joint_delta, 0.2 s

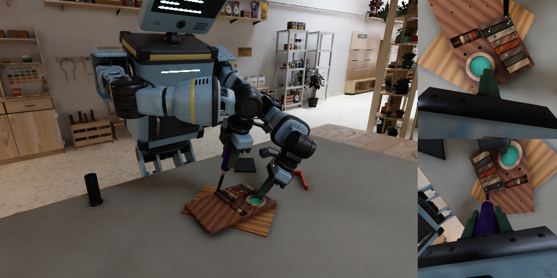R joints 102 8 -87 65 -78 101 -21, 489 -32 182, -40 1 -92, 90 -20 -40, 34. L joints 79 12 -63 50 86 -89 -100, 533 73 44, -34 -41 -84, -76 64 0, 0. Torso joints 456. Base. Camera 1022 -445 472, -80 51 -31, 55 83 -3

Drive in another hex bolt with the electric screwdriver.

R501498501496501502498486 L496497496493495505497501 B500500500
